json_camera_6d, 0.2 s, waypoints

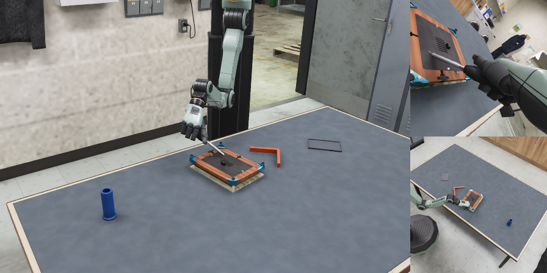R -68 32 1656, -28 92 27, -9 25 -96, 0, tips 81 114 94, 28 40 87, 7 37 71, -16 37 60. Base. Camera 836, 1 -90 -44
{"arm": {"position": [-0.068, 0.032, 1.656], "rotation": [0.955, 0.298, -0.011, -0.091, 0.255, -0.963], "gripper": 0.000, "thumb": [0.081, 0.114, 0.094], "index": [0.028, 0.040, 0.087], "middle": [0.007, 0.037, 0.071], "ring": [-0.016, 0.037, 0.060]}, "base": [0.000, 0.000, 0.000]}

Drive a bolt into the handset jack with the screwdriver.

{"arm": {"position": [-0.056, 0.033, 1.652], "rotation": [0.955, 0.296, -0.011, -0.090, 0.255, -0.963], "gripper": 0.000, "thumb": [0.079, 0.115, 0.096], "index": [0.028, 0.041, 0.080], "middle": [0.007, 0.041, 0.069], "ring": [-0.016, 0.039, 0.058]}, "base": [0.000, 0.000, 0.000]}
